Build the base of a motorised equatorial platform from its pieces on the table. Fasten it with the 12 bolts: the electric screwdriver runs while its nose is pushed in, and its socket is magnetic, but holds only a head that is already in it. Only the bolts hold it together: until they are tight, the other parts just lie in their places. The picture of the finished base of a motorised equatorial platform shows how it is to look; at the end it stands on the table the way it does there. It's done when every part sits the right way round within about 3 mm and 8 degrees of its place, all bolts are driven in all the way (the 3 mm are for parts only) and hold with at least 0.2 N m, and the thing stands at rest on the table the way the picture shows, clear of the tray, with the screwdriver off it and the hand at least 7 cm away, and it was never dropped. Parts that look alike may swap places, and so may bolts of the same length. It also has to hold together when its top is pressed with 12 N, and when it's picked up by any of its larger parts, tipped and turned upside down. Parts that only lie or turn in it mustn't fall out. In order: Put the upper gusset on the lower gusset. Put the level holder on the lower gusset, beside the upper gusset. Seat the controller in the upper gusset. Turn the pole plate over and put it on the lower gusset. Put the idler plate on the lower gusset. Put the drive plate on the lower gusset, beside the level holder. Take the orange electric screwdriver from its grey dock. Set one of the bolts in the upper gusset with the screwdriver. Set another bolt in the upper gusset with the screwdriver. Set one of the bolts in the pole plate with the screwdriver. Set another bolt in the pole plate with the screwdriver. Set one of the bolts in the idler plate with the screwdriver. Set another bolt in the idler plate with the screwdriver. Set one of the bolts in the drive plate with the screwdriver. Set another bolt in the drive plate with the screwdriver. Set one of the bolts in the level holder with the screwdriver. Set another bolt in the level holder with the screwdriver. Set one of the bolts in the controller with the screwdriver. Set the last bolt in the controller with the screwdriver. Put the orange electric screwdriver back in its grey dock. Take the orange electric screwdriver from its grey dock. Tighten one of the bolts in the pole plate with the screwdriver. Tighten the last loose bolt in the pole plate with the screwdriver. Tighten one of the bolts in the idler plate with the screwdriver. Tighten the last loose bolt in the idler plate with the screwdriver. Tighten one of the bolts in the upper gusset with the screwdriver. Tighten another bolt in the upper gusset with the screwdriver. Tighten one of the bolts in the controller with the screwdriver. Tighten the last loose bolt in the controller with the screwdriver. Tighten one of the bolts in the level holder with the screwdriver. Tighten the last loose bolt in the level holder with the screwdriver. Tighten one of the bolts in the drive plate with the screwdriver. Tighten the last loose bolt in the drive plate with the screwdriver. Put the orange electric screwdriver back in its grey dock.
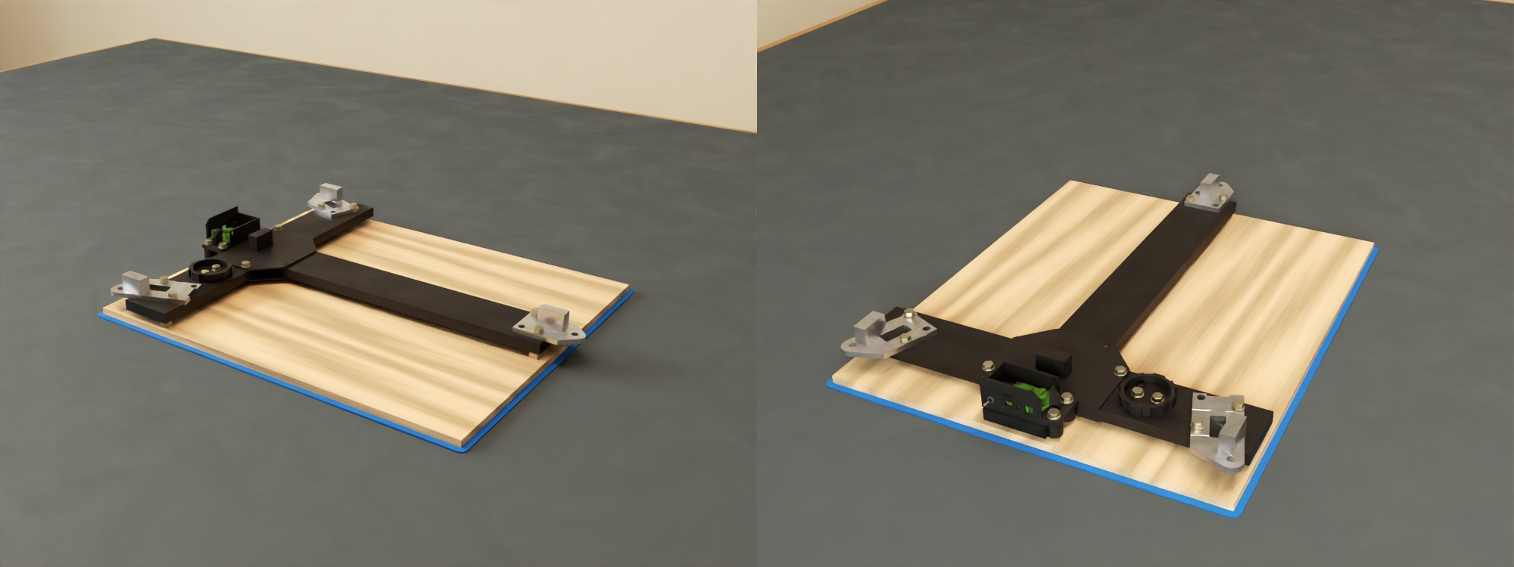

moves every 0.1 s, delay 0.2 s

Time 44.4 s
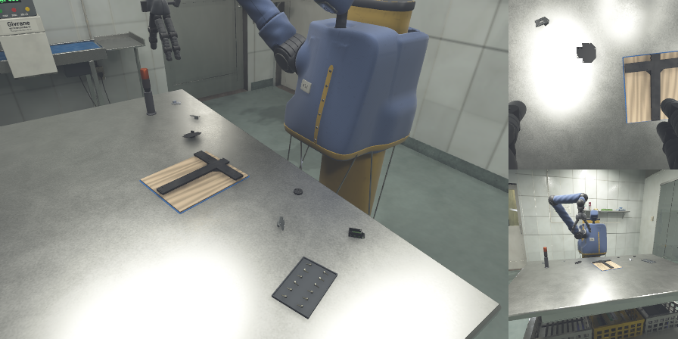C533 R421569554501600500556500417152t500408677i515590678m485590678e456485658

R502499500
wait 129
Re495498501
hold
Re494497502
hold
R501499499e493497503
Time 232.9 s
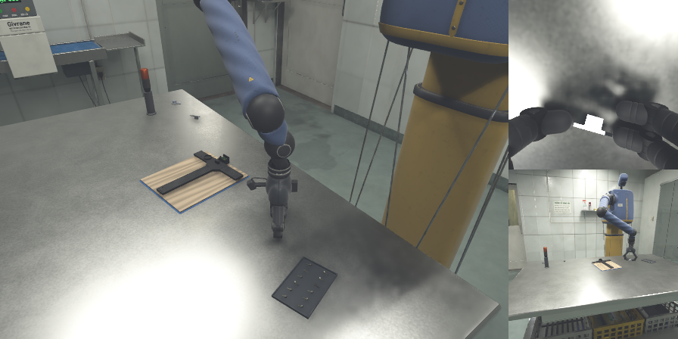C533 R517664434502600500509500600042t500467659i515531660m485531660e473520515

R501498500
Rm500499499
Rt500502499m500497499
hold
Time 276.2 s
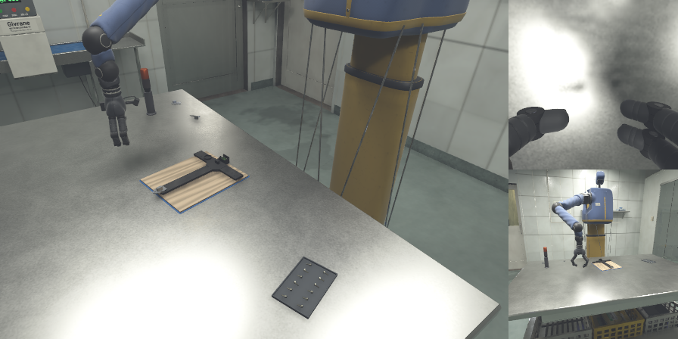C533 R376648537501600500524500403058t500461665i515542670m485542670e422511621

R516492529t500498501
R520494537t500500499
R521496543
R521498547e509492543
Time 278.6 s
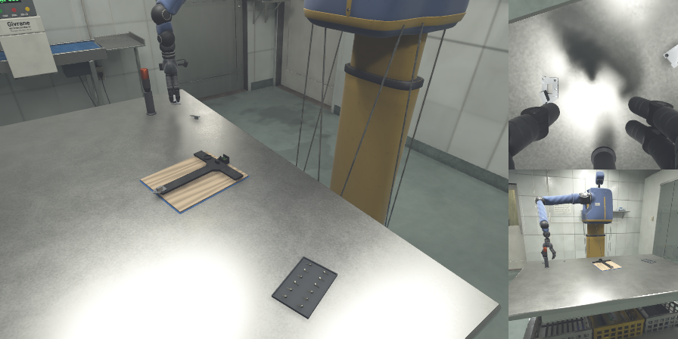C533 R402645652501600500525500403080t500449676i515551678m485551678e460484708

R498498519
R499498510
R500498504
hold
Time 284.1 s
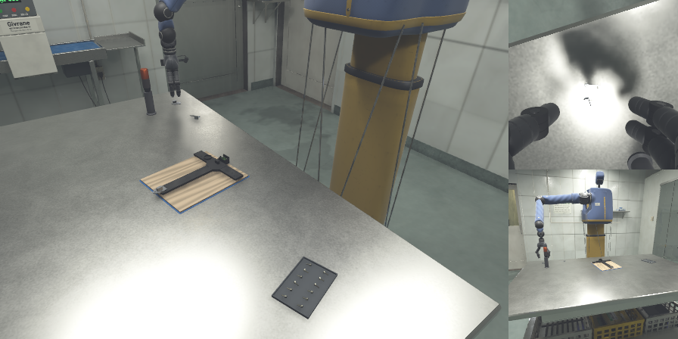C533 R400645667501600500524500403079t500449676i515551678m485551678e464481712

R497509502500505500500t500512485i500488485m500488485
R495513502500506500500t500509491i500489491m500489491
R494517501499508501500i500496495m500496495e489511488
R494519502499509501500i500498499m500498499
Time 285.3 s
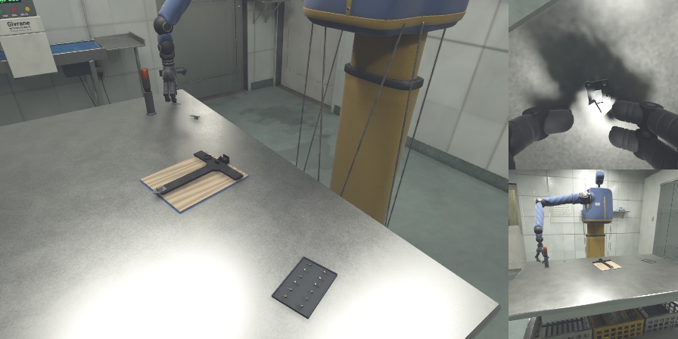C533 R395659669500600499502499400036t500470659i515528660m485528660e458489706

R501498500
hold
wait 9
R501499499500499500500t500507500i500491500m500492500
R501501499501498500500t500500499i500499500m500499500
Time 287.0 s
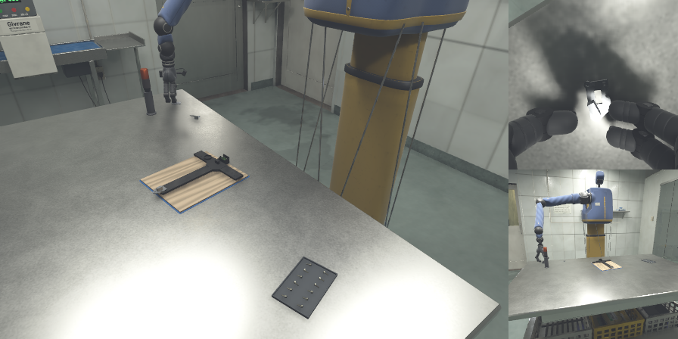C533 R395661669500600500504500400029t500473658i515525659m485525659e457490705

R502502500t500503500m500498500
R502503500i500498500m500498500
R501504499t500502500i500498500m500498500
R501503500t500502499i500497500m500497500
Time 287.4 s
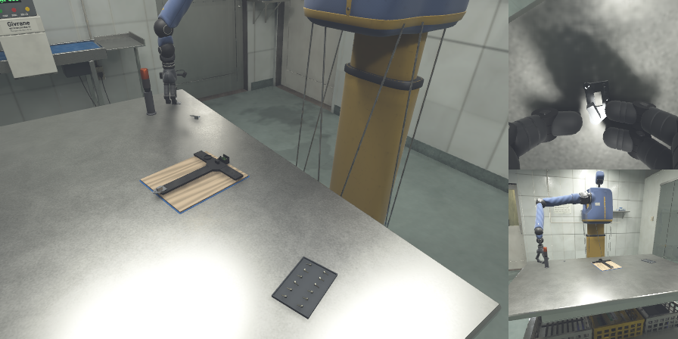C533 R395663669500600500504500400020t500478657i515521659m485521658e457491704

R501502500t500503499
R501498500i500498500m500498500
Rt500502500i500498500m500498500
Rt500502500i500498500m500498500
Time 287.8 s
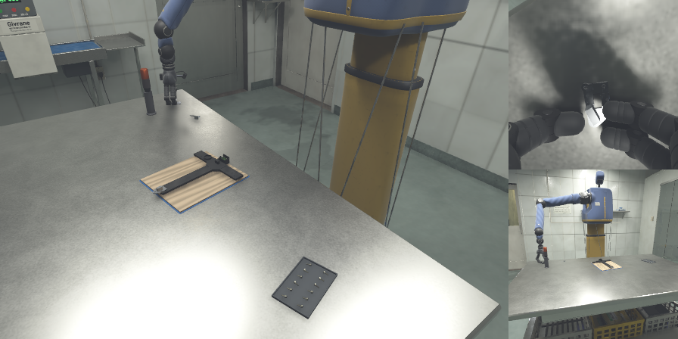C533 R395664669500600500504500400015t500481656i515518658m485518658e456492704

Rt500502500i500498500m500498500
Rt500502500i500498500m500498500
Rt500502500i500498500m500498500
Rt500502500i500498500m500498500
R502498500t500501501i500499501
R502497500t500502500i500498500m500498500
R501496500i500498500m500498500
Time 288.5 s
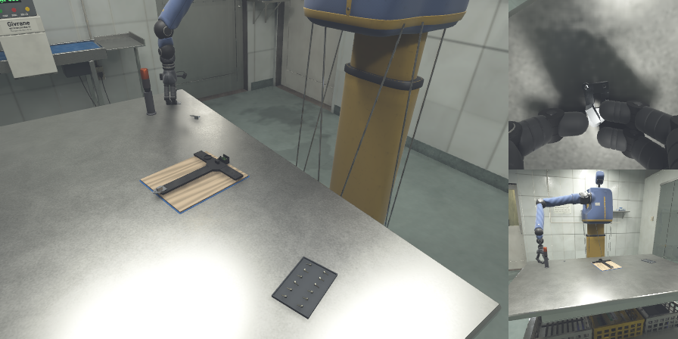C533 R395664669500600500504500400009t500484657i515515658m485515658e457492704

Rt500502499i500497500m500498500
Rt500502499m500498500
Rt500502500i500498500m500498500
Rt500502500i500498500m500498500
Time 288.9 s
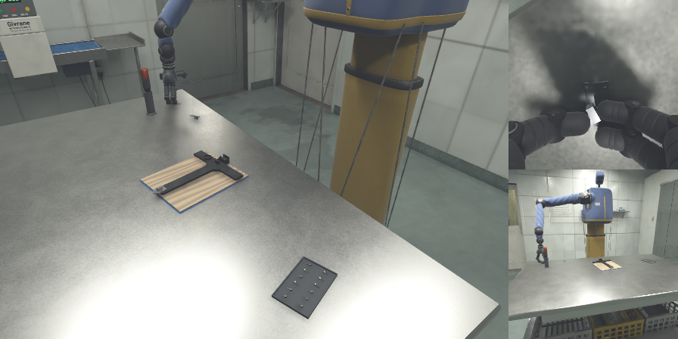C533 R395663669500600500504500400004t500486656i515512658m485513658e457491704

Rt500502500m500498500
Ri500498500m500498500
Rt500503499i500497499
hold
Rm500499500
Ri500496499
Rt500503499m500499500
hold
Rm500499500
Rt500504499
R502498499
R501494500
R501491500i500495498m500499500
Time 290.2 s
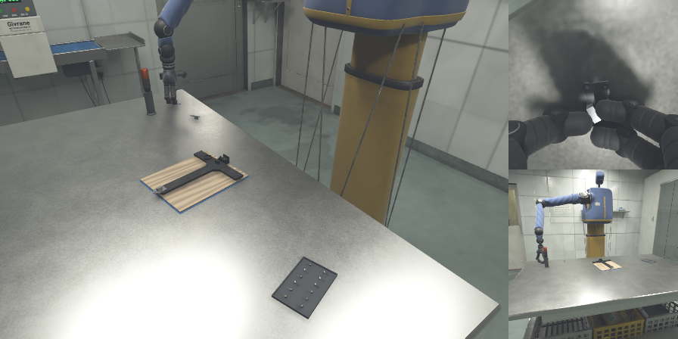C533 R395663669500600500504500400000t500488657i515511660m485508658e457491704

R502489500i500494497
R502490500
R501493500t500504498m500499500
hold
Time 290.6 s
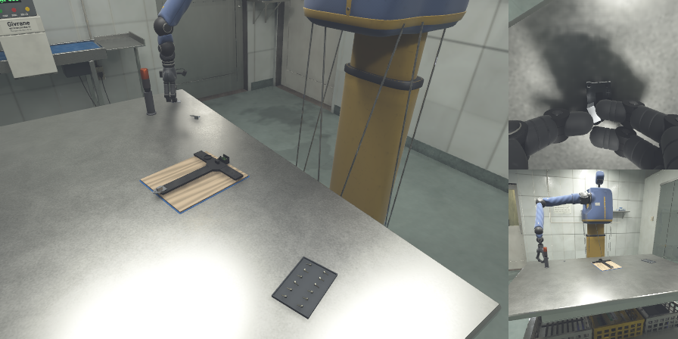C533 R395660669500600500504500400000t500488658i515512660m485507658e458489705

hold
hold
hold
hold
hold
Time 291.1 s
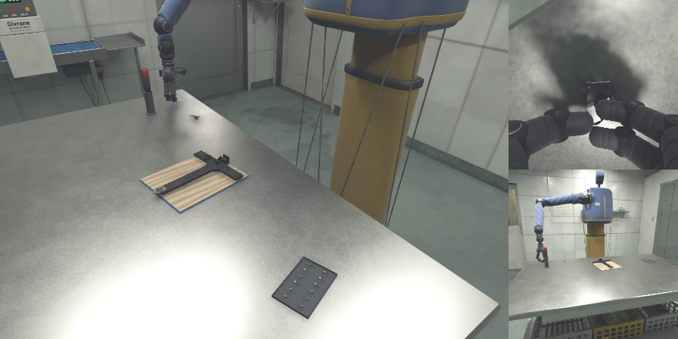C533 R395659669500600500504500400000t500489658i515512660m485507658e458489706

hold
Ri500494497
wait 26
R501497500
R501493500
R502488498500499500500
R503484496500498500500
R506482491500495500500
R510481484500491500500
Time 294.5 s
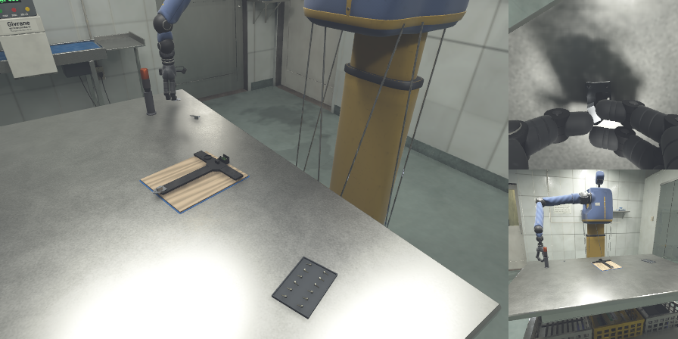C533 R395657669500600500505500400000t500489658i515512660m485507658e459488707

R515484475500486500500
R520489468500482499500
R523494462500479499500
R525497458500476500500
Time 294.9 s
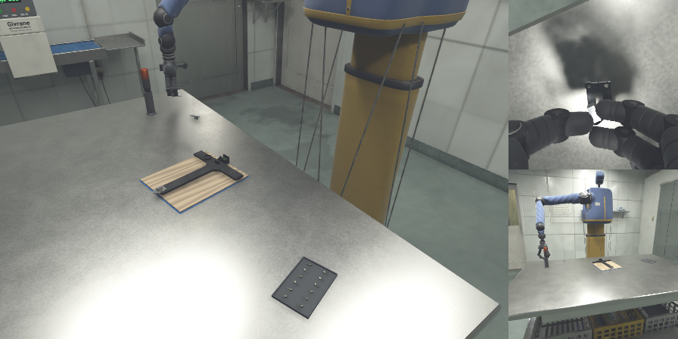C533 R400649660499600500522500402000t500489658i515512660m485507658e460484709

R525499455500475500500
R525499455500476499500
R525500456500476499500e486509484
R525501454500475499500
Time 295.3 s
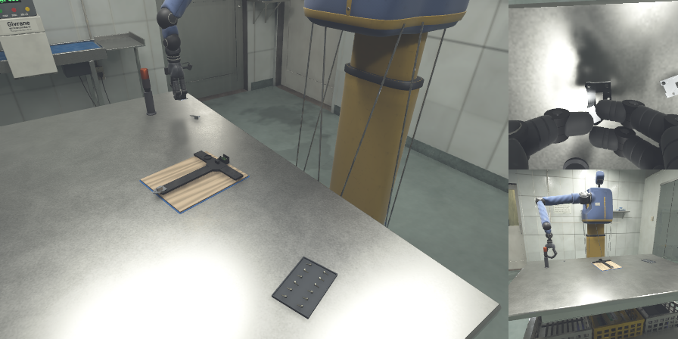C533 R410649641500600500555500416000t500489658i515512660m485507658e457487705

R525500454500476500500
R527499455500476500500
R527498458500476499500
R527499457500476499500
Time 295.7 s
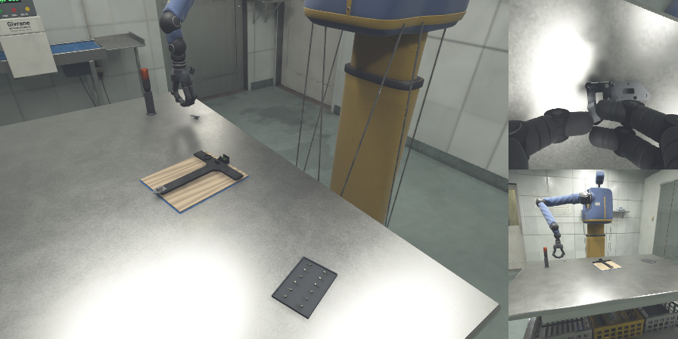C533 R421649622500600500582500442000t500489658i515512660m485507658e451492698

R526500455500475500500e483513475
R525500454500475500500
R524499454500476500500
R525498456500476499500
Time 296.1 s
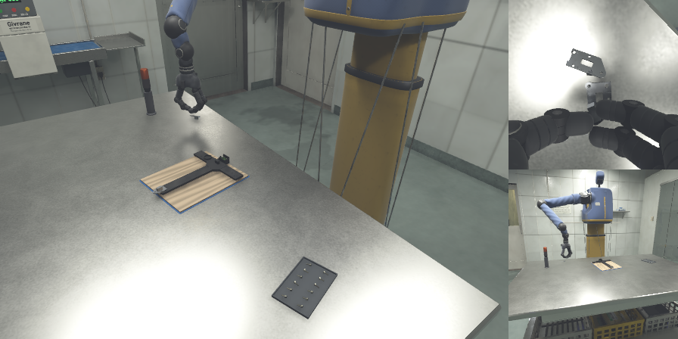C533 R432650602500600500597500477000t500489658i515512660m485507658e444498687

R526498456500476499500e483513467
R526498457500476500500
R526498457500476500500
R526498457500475500500
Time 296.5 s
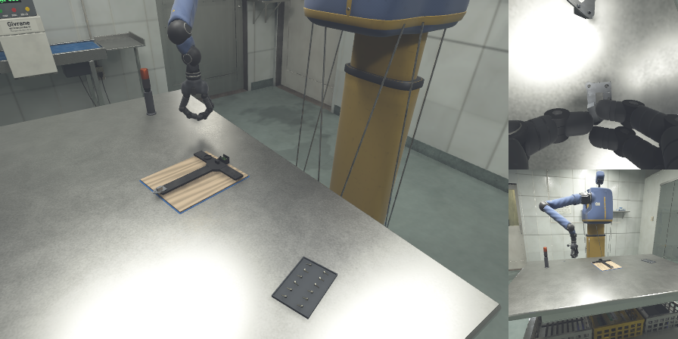C533 R442650583501600500599499514000t500489658i515512660m485507658e436505672

R526497456500475500500e485513458
R526498457500476500500
R526498456500476500500
R525499457501476500500
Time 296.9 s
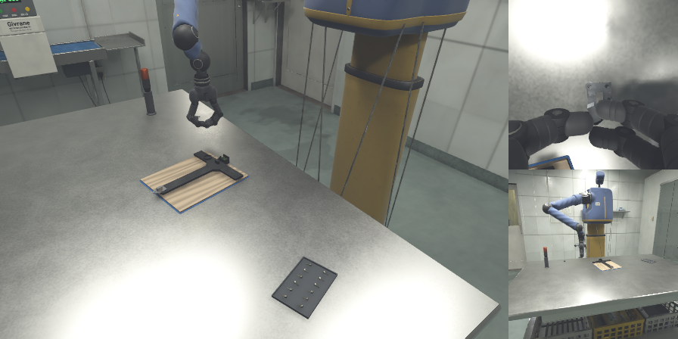C533 R453649564500600500587500550000t500489658i515512660m485507658e430511654

R525499455500475501500e490511448
R526499456500475501500
R527498456500476500500
R527498457500476500500
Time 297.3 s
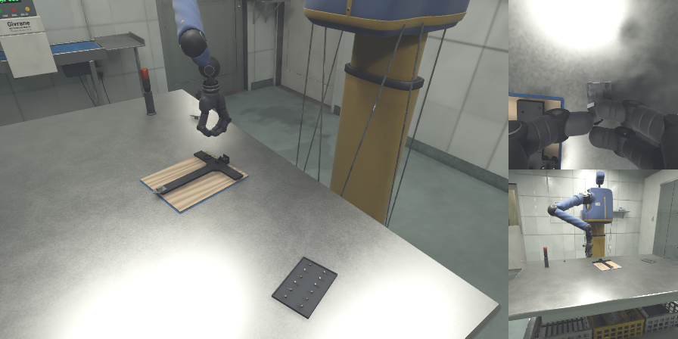C533 R464649544499600501562500578000t500489658i515512660m485507658e425517631

R526498457500476500500
R525498455500476500500i500493497e500504445
R525498454500476500500
R526499454500475500500
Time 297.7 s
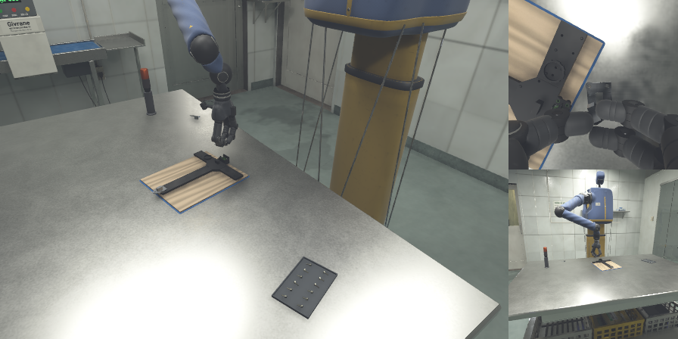C533 R474649528499600501533500594000t500489658i515512660m485507658e425520613

R524501457500476501500
R524501460500478501500
R521503466500482500500
R516507474500486500500
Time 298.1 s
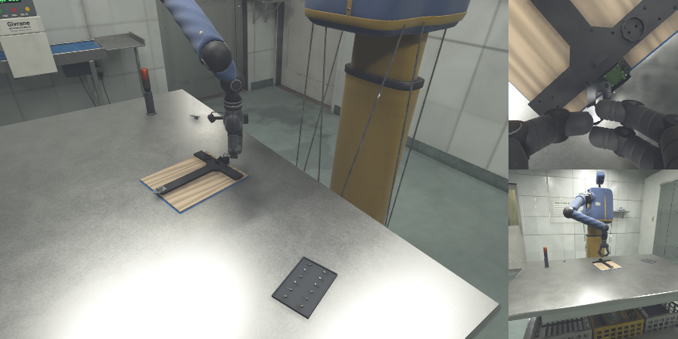C533 R484650508499600501496499600000t500488658i515511661m485507658e427522588

R511510483499490500500
R506510491499494500500
R503509496
R501507499
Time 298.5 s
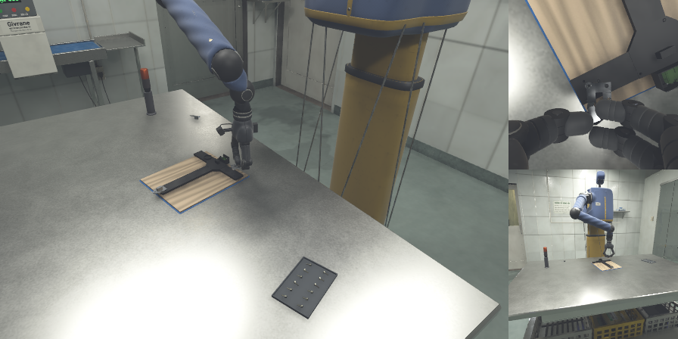C533 R491653496499600500474499597000t500488658i515511661m485507658e431525574

R501504500
hold
R501499500
hold
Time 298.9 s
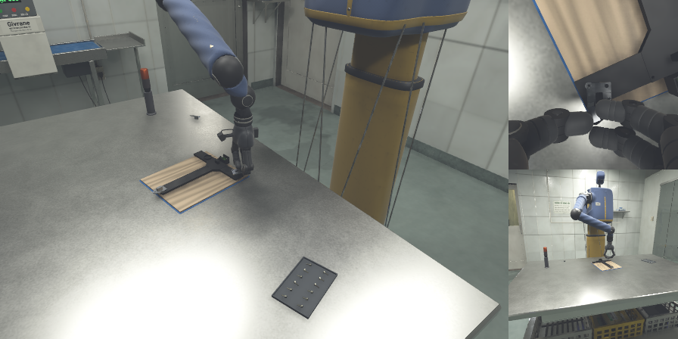C533 R491656495499600500472500596000t500488658i515511661m485507658e432527573

hold
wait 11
R501501500500498501500
R500502501500497501500
R501502501
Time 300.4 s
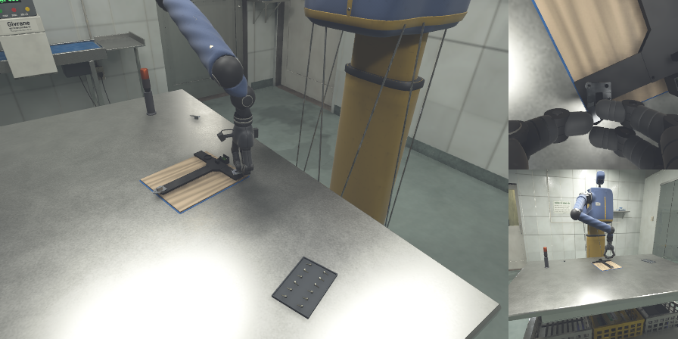C533 R491656495499600500472500596000t500488658i515511661m485507658e432527573

R501501500
R501501500
R501501500
hold
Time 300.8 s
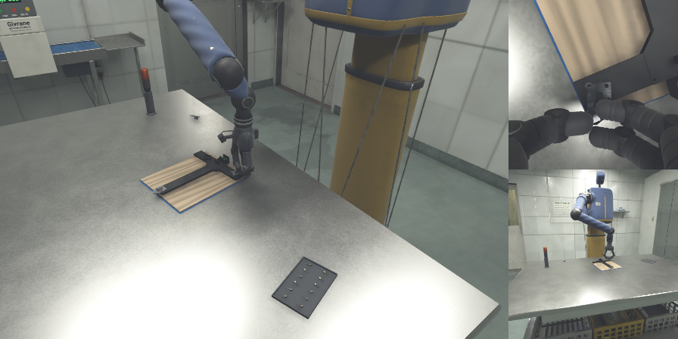C533 R491658495498600500470500595000t500488658i515511661m485507658e432527573

R502500500
R501499500
hold
hold
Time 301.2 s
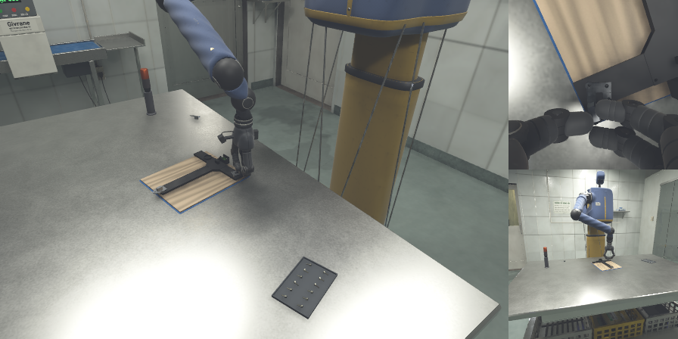C533 R491658495498600500470500595000t500488658i515511661m485507658e432527573

hold
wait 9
R502499500
R502500500
hold
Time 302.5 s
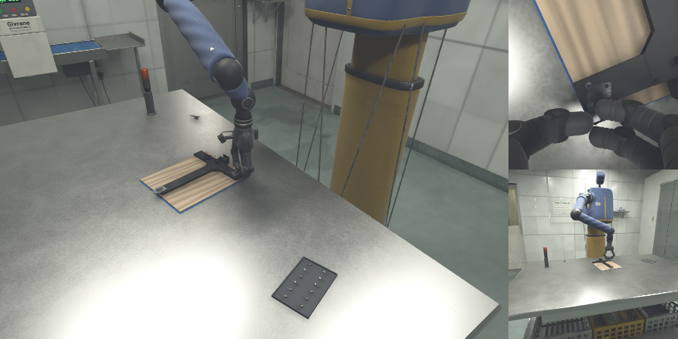C533 R491658495498600500470500595000t500488658i515511661m485507658e432527573

R502501500
hold
hold
hold
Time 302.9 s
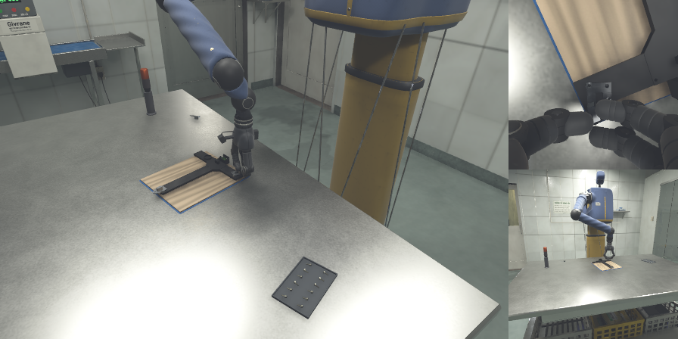C533 R491658495498600500470500595000t500488658i515511661m485507658e432528573

Ri500493496
hold
hold
hold
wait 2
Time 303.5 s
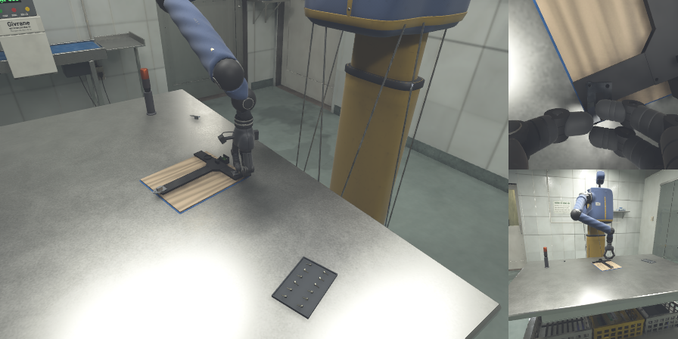C533 R491659495498600500470500595000t500489658i515511661m485507658e432528573

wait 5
Rt500503499i500495497
R501499500t500501500i500498499
Rt500499500i500501500m500501500
Rt500497500i500503500m500503500
R501499500t500496500i500504500m500504500
Rt500495500i500505500m500506500
Rt500492500i500507500m500510501
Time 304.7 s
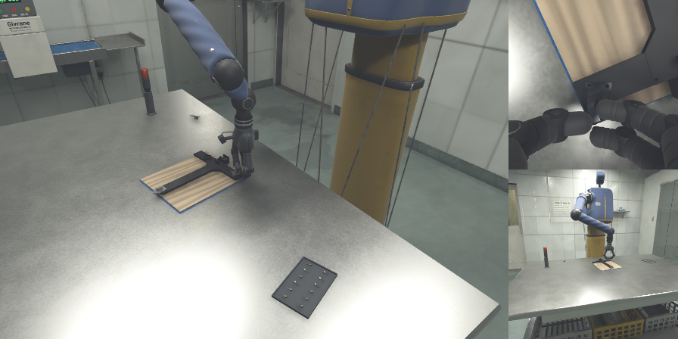C533 R491659495498600500470500595001t500487658i515513661m485508658e432528573

Rm500509502
Rm500507501
Rm500504501
hold
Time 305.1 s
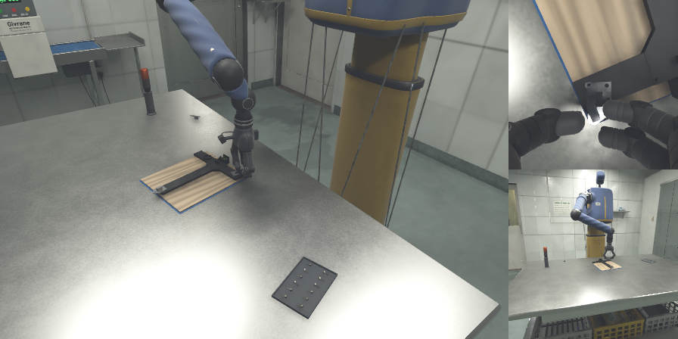C533 R491659495498600500470500595017t500479658i515520661m485518659e432528573

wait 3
R501498500
R501497500
R502496499t500496500i500504499m500505500
R502494499t500487501i500513499m500513500
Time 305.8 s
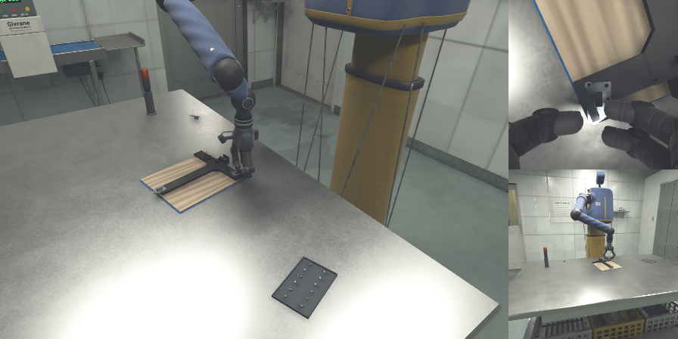C533 R491658495498600500470500595020t500478658i515520661m485520660e432528573

R502490500t500486502i500513500m500513500
R501483500i500510500
R500479500
R500482500t500499500m500502500
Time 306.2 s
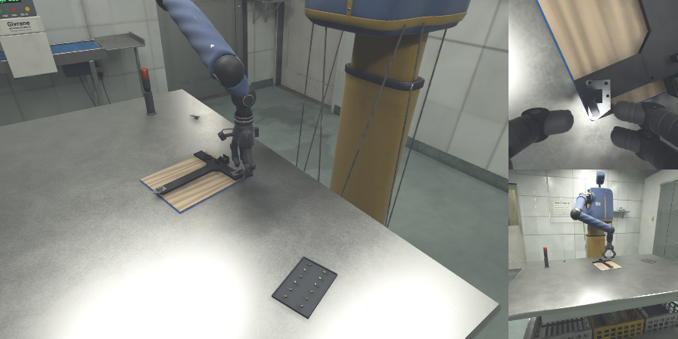C533 R491654495498600500470500595045t500465660i515533660m485533660e431525573

R502488500t500500499
R502494499
hold
hold
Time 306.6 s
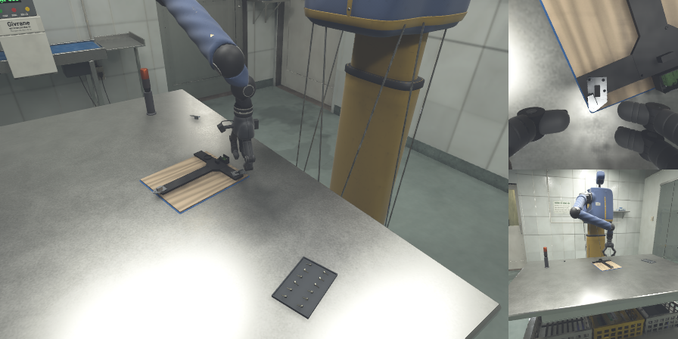C533 R491649495498600500470500595048t500464659i515534660m485534660e430522573

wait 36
Rt500499501i500502503m500502503
R501497501t500496508i500510516m500510516
R500495502t500485517i500515517m500515517
R498494507500503500500
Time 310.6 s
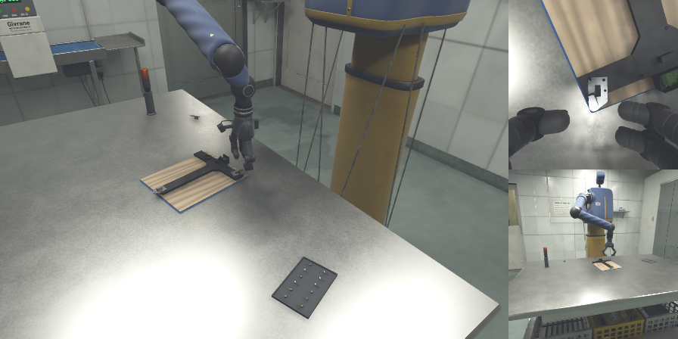C533 R491649495498600500470500595050t500463660i515536662m485536662e430522573

R495493513500506500500
R490493521500510500500t500496502i500502501
R486494529500514500500t500499500
R484496536500517500500m500500501
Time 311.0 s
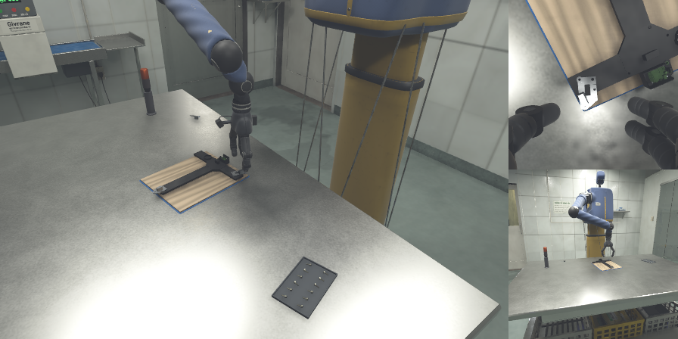C533 R489646499498600500476500597079t500449677i515550677m485550677e428521577

R481498540500519500500
R480499542500520500500
R480499543500520500500e495492553
R479499544500520500500
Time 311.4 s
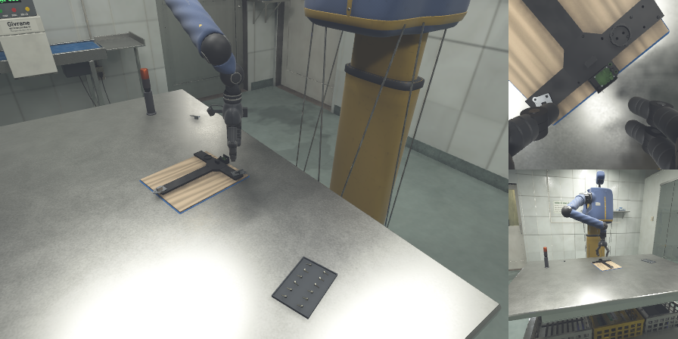C533 R481645516498600500503500600080t500448677i515550678m485550678e425520595

R479498544500519500500
R480499545501520500500
R481499544500520500500
R482499543500520500500
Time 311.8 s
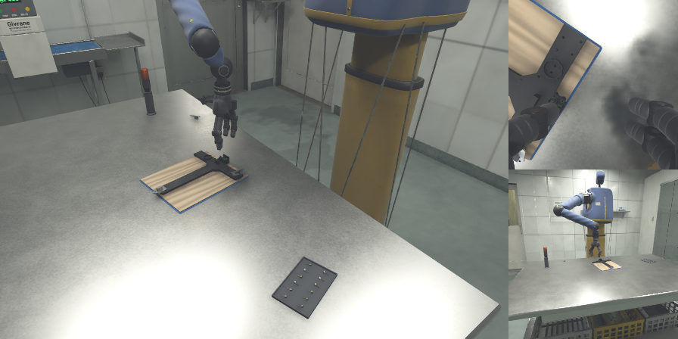C533 R471645535499600500532500595080t500448677i515550678m485550678e424517619

R481499543500520500500e507487552
R479499543500520500500
R478499544500520500500
R480498544500520500500
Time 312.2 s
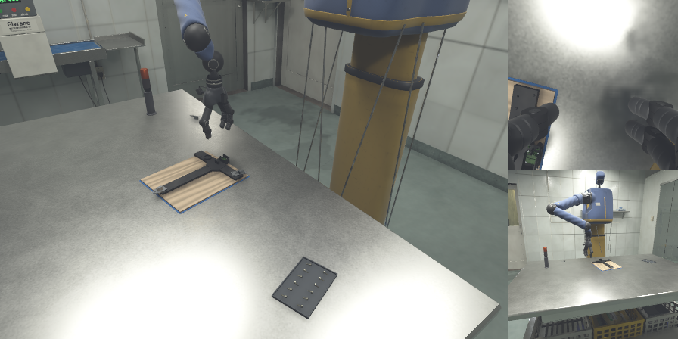C533 R462645555499600501560500580080t500448677i515550678m485550678e426512642

R481498544500520500500
R481498543500520500500e516482545
R480498543500520500500
R480498542500520500500
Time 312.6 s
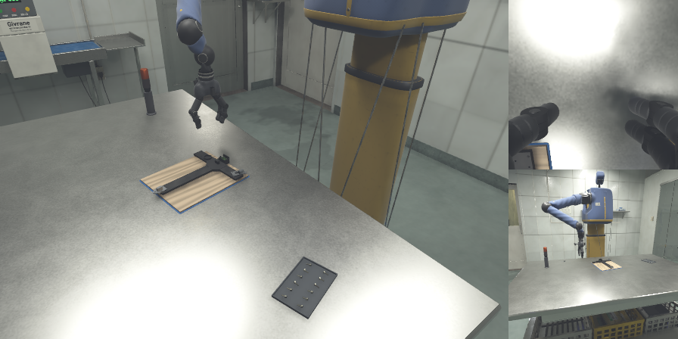C533 R452645577500600501584500555080t500448677i515550678m485550678e434504669

R481499542500520500500
R480499544500520500500
R480499546500520500500
R481499545500519501500e520482532
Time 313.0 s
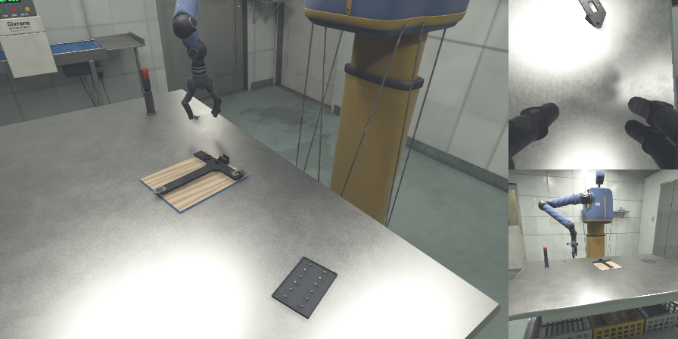C533 R443645596500600501596499527080t500448677i515550678m485550678e443497686

R482500543500519501500
R484499538500517500500
R487498531500513500500
R491498521500509501500
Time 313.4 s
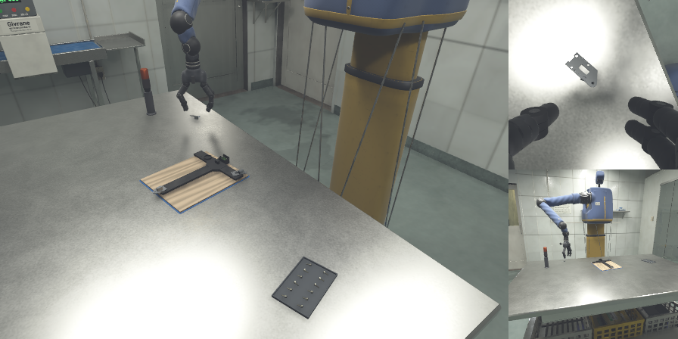C533 R434645615501600501600500498080t500448677i515550678m485550678e451491698

R494498514500507501500
R497498507
R500499502500501500500
hold
